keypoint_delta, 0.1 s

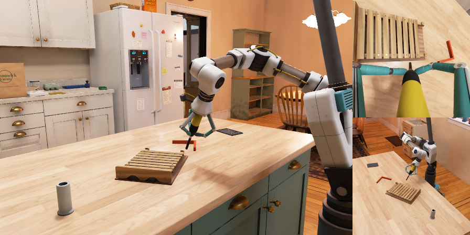R 56 313 1106, -26 88 40, 71 -11 70, 20, tips 0 -17 166, 14 8 166, -15 8 165. Base. Camera 446, 0 20 98, 100 1 0

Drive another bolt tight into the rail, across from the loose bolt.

R501499500511498509490502489t500521485i479487485m525483479 B515446500
